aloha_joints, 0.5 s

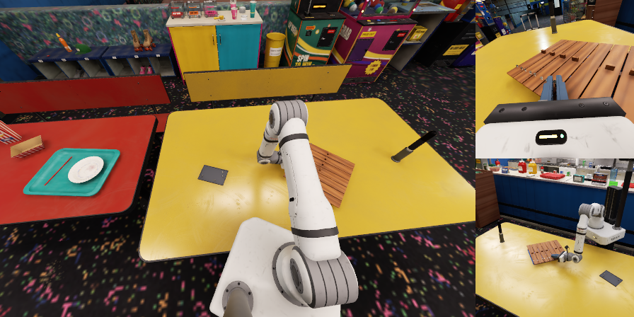R joints -29 66 102 -86 75 -8, 592 46 52, 45 -85 -26, -89 -45 -7, 6. Torso joints 525. Base. Head 22 55. Camera -9 178 785, 53 22 -82, 38 -92 0
[-0.501, 1.146, 1.788, -1.501, 1.318, -0.147, 0.05, 0.525, 0.000, 0.000, 0.000, 0.391, 0.959]

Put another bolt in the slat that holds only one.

[-0.503, 1.153, 1.784, -1.502, 1.318, -0.136, 0.00, 0.525, 0.000, 0.000, 0.000, 0.390, 0.958]
